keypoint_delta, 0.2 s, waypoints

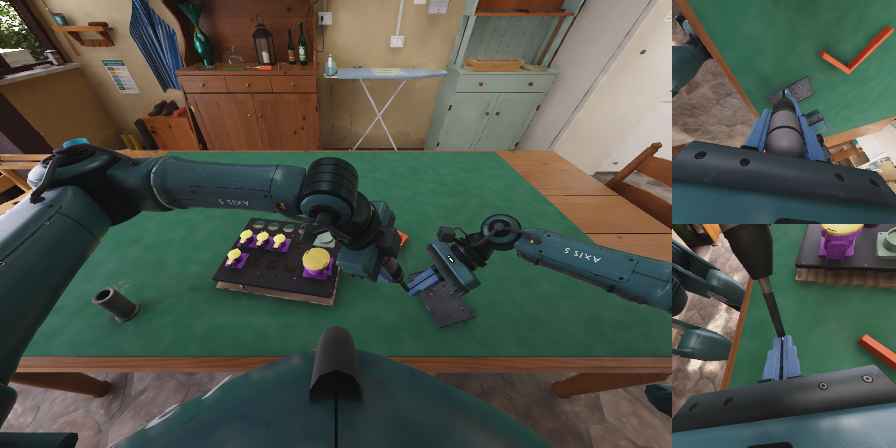R 174 458 260, -70 69 -19, -26 1 97, 1. L 94 333 237, 48 86 13, 36 -33 87, 35. Base. Head 0 44. Camera 534, 0 70 72, 100 0 0

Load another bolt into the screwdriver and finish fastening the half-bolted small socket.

R500499500498500505500500496 L500499500494504493505496507 B500500500 E500500
